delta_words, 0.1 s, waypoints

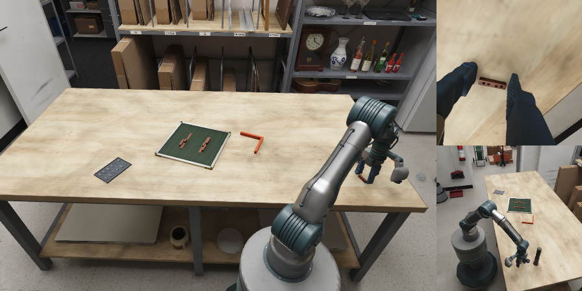R 700 908 866, 4 99 -12, 36 -12 -92, 54. Base. Camera 926, 1 63 77, 100 -1 0

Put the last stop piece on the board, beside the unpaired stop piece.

R down 2 cw 1 B500499500
